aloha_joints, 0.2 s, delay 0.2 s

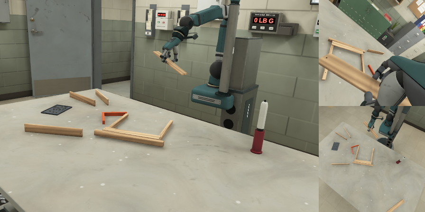R joints -74 -13 121 35 0, 159 407 288, 0 0 -100, 27 96 0, 20, tips 17 23 107, 17 71 107, 6 45 63. Torso joints 508. Base. Camera -667 1614 501, 56 -78 -29, -80 -60 6
[-1.297, -0.231, 2.112, 0.615, 0.001, 0.21, 0.017, 0.023, 0.107, 0.017, 0.071, 0.107, 0.006, 0.045, 0.063, 0.508, 0.000, 0.000, 0.000]

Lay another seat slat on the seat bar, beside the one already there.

[-1.298, -0.230, 2.112, 0.614, 0.002, 0.05, 0.018, 0.034, 0.103, 0.019, 0.060, 0.103, 0.006, 0.045, 0.063, 0.508, 0.115, 0.007, 0.127]
